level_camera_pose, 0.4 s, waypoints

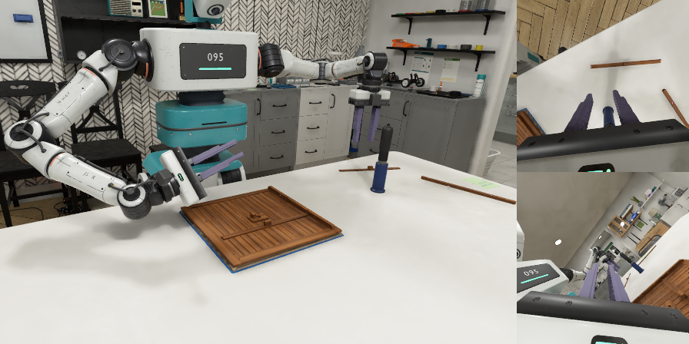R -50 253 822, 79 -31 53, 51 81 -28, 23. L 378 310 1201, -1 100 0, 96 1 27, 48. Base. Camera 457, 1 35 94, 100 -3 0
R488563456579469553551581472023 L595578550499600500596501527048 B500500500

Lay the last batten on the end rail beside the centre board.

L613599571500600500598500520048
